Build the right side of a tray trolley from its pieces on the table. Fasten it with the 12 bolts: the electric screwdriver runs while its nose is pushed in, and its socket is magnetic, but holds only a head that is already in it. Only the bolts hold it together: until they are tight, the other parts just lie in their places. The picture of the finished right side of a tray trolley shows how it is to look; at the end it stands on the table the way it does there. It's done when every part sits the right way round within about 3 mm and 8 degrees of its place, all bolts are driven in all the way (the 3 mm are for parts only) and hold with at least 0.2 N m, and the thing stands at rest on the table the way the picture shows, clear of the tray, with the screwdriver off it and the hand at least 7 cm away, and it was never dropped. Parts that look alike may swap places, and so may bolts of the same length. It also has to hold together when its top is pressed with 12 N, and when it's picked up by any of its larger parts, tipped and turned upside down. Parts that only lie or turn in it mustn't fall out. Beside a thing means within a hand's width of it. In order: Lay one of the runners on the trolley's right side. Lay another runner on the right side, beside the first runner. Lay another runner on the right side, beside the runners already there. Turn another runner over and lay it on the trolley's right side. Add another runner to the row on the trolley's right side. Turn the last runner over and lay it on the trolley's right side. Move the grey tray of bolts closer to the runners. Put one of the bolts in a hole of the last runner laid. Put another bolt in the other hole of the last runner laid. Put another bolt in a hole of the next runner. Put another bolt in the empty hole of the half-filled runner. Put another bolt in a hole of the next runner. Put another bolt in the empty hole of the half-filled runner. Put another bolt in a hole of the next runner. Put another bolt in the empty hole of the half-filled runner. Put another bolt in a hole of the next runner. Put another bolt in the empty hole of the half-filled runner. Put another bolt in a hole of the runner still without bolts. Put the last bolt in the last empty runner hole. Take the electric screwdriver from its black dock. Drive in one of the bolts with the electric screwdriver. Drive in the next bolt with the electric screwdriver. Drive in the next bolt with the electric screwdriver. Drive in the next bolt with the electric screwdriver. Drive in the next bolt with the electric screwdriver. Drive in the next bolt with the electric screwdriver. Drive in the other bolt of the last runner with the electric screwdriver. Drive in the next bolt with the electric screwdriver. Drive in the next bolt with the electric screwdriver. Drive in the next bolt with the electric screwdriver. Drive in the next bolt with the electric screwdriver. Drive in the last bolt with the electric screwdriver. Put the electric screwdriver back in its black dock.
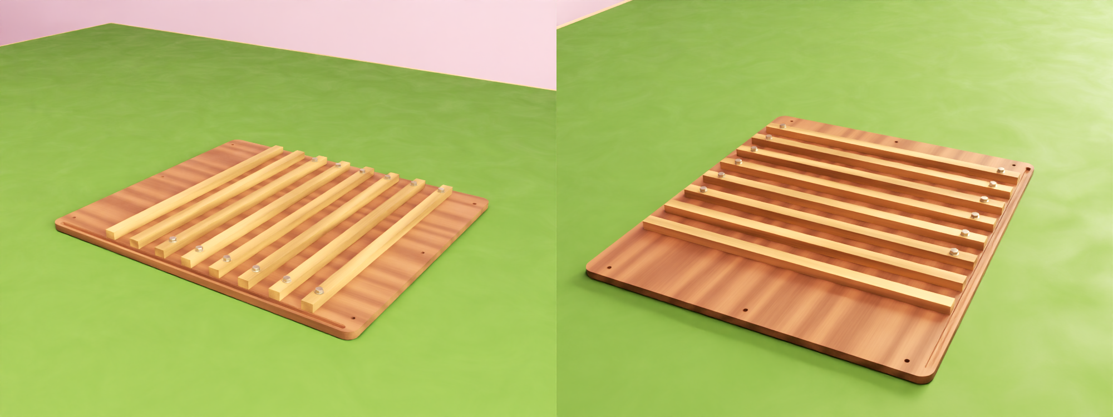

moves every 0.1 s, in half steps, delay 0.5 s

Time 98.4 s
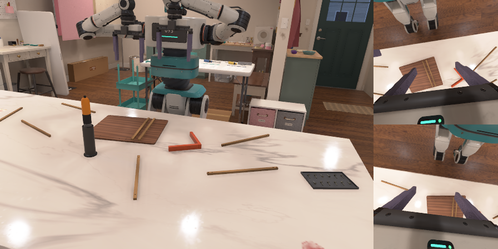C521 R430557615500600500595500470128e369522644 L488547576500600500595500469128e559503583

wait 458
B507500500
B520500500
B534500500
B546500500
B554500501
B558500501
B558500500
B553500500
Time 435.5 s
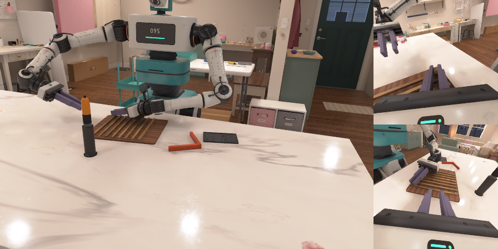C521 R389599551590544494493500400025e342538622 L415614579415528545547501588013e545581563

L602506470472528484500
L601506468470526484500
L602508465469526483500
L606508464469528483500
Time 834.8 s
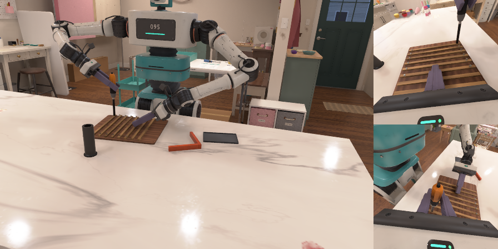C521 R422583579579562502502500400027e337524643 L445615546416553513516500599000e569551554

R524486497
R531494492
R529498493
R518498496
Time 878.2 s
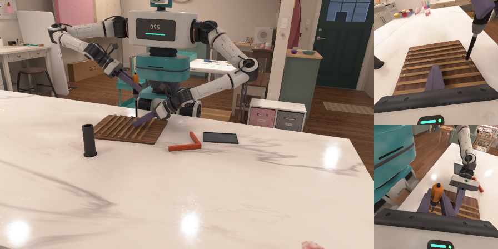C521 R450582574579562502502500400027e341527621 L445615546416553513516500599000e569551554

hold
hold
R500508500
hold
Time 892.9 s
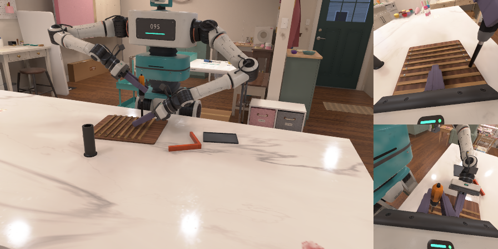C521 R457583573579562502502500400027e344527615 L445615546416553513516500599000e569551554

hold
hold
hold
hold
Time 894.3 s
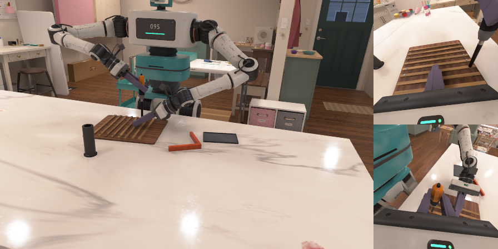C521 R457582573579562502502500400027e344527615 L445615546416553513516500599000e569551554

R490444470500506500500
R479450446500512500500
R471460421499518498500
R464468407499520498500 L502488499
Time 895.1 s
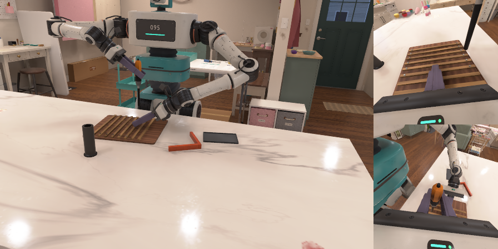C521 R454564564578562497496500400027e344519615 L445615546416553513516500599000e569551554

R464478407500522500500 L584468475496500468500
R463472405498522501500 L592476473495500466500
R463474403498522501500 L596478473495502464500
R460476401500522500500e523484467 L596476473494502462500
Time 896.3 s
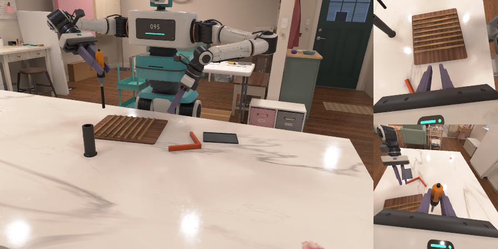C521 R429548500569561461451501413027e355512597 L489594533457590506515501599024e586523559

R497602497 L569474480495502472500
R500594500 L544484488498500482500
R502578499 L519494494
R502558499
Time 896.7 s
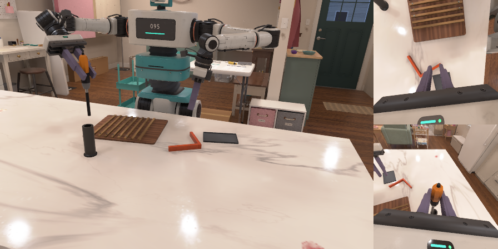C521 R421554481562561451438500421027e365515587 L514586526486599502515500599024e589517561

R501538502
R501518502
R500506500
hold
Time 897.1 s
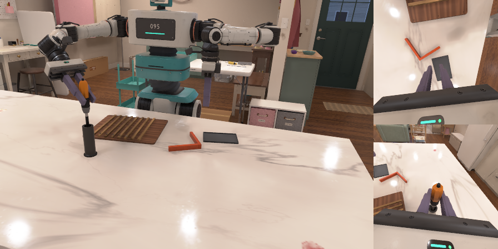C521 R420572480562561451438500422027e366524587 L524582523499600500515500599024e589516562

hold
hold
hold
hold
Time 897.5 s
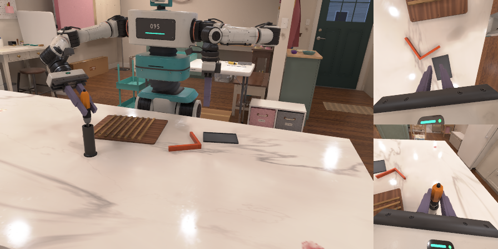C521 R421580480562561451438500422027e367529587 L524582523500600500515500599024e589516561

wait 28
R500500500
R500506500
R500510500
R500512500
R500512500501500502500
R500512500
R498510501
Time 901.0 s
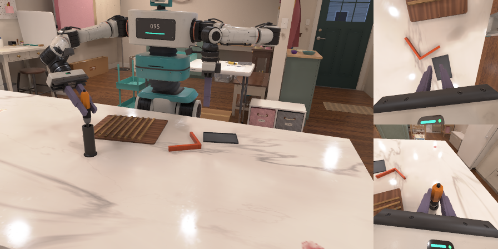C521 R421580480562561451438500422027e367529586 L524582523500600500515500599024e589516561

R498510501
R500508500
R500506500
hold
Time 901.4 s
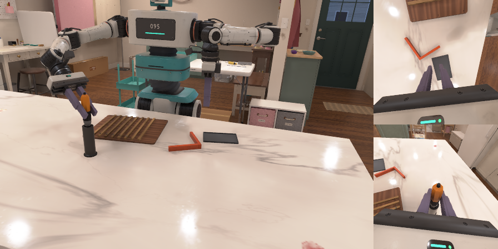C521 R421582480562561451438500422027e368530586 L524582523500600500515500599024e589516561

hold
hold
hold
R500502500500500500523
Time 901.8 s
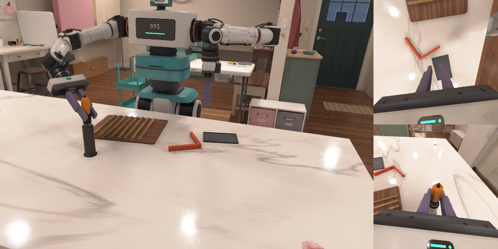C521 R421585480562562451438500422027e369531586 L524582523500600500515500599024e589516561

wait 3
R500500500
hold
R494492506
R480480515
R466466524
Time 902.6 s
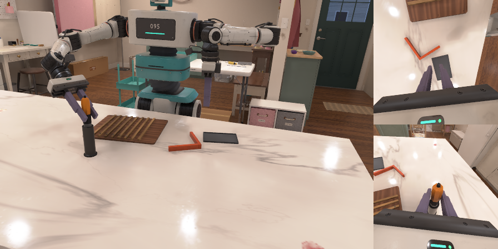C521 R420585480562561451438500422041e369532586 L524582523500600500515500599024e589516561

R458456532
R455454537
R453452538
R457458535
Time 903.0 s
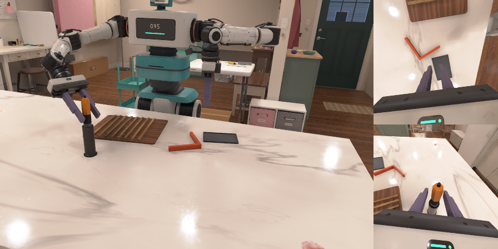C521 R419584481562562451438500422050e366531588 L524583523500600500515500599024e589516561

R465466530
R479478519
hold
hold
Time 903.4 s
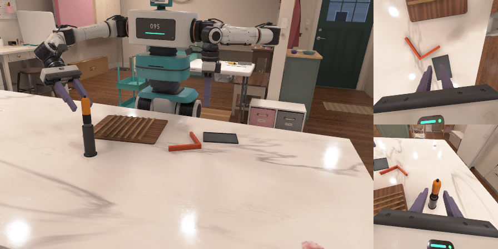C521 R411576487561562450437499422050e359527594 L524582523500600500515500599024e589516561

R500502500
hold
hold
R500500500
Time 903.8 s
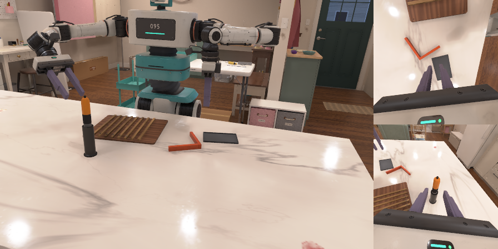C521 R404568493561561450438499422050e352523601 L524582523500600500515500599024e589516561

hold
hold
hold
hold
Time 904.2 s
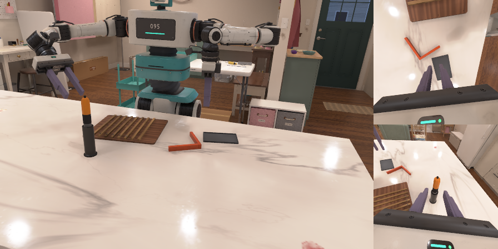C521 R404568493562561451438500422050e352523601 L524582523500600500515500599024e589516561

hold
hold
hold
hold
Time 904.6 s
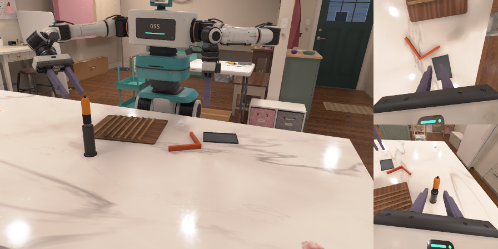C521 R404568493562561451438500422050e352523601 L524582523500600500515500599024e589516561

done
